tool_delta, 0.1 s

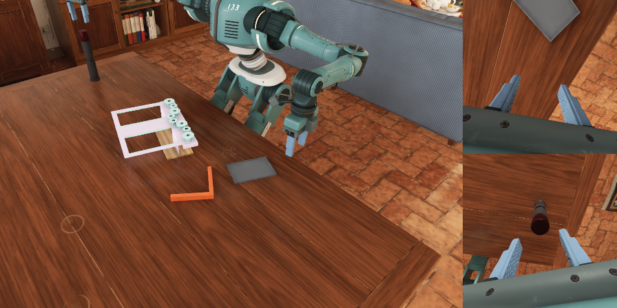R -635 506 1508, 0 100 0, -90 0 44, 60. L 205 630 804, -1 100 0, 63 1 78, 60. Base. Camera 1554, 1 64 77, 100 -2 0

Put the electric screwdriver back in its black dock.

done
